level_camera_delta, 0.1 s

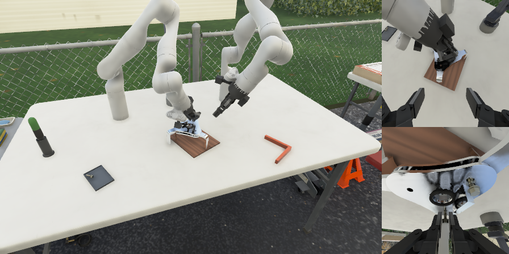R -1 568 883, 27 81 53, -89 0 46, 13. L 120 465 789, -49 84 25, 46 0 89, 76. Camera 679, 0 58 82, 100 0 0

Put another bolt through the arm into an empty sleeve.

R500500500500500500514 L500500500
